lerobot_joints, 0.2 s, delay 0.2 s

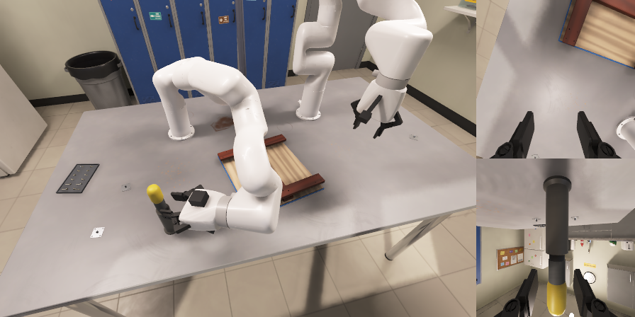R joints 44 73 -52 59 -11 110 -62, 579 -339 150, -48 -84 -26, 87 -50 0, 50. L joints 13 -11 -8 130 -1 61 -55, 468 300 220, 0 0 -100, -87 -49 0, 60. Camera 940 -231 658, -69 14 -71, 22 98 -2
{"right_j1.pos": 44.3, "right_j2.pos": 72.5, "right_j3.pos": -52.3, "right_j4.pos": 59.0, "right_j5.pos": -11.3, "right_j6.pos": 109.7, "right_j7.pos": -61.7, "right_grip.pos": 56, "left_j1.pos": 12.5, "left_j2.pos": -10.7, "left_j3.pos": -8.1, "left_j4.pos": 129.6, "left_j5.pos": -1.1, "left_j6.pos": 61.4, "left_j7.pos": -55.0, "left_grip.pos": 67}

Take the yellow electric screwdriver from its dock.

{"right_j1.pos": 44.7, "right_j2.pos": 71.8, "right_j3.pos": -52.3, "right_j4.pos": 61.0, "right_j5.pos": -11.6, "right_j6.pos": 108.3, "right_j7.pos": -61.5, "right_grip.pos": 56, "left_j1.pos": 12.5, "left_j2.pos": -10.7, "left_j3.pos": -8.1, "left_j4.pos": 129.6, "left_j5.pos": -1.1, "left_j6.pos": 61.4, "left_j7.pos": -55.0, "left_grip.pos": 67}
